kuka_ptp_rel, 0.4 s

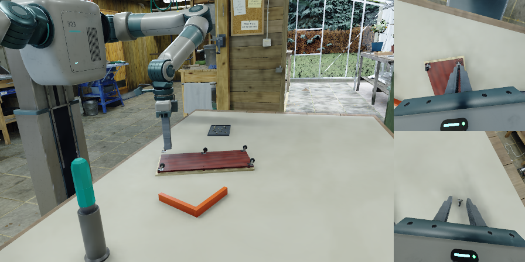R joints 41 87 -70 82 -108 34 35, 524 -784 811, 45 -22 -87, -45 -89 0, 44. L joints 93 2 -119 105 -95 62 -56, 467 -69 816, 0 0 -100, -36 93 0, 7. Torso joints 719. Base. Camera 882 -897 1156, -33 89 -30, 94 33 -5

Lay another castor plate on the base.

R: PTP_REL {A1 -0.03, A2 -0.08, A3 0.01, A4 -0.14, A5 0.06, A6 -0.04, A7 -0.10}
L: GRIP(0.0)
